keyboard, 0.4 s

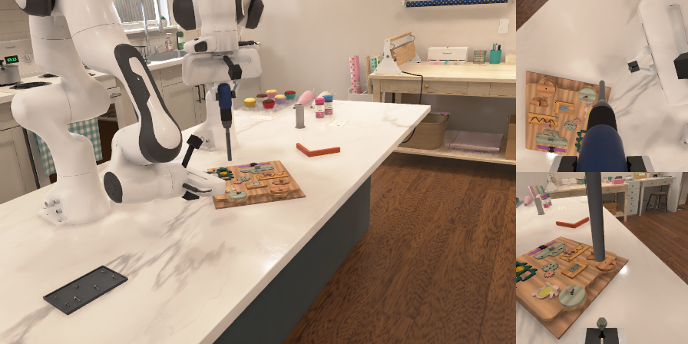R -148 418 1112, 66 22 72, 72 6 -69, 2. L -98 218 1164, 0 100 -1, -92 0 -39, 35. Camera 567, -2 35 94, 100 6 0

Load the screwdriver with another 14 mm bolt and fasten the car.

R> d15 r2 w14 q1 l4 x2 L> x10
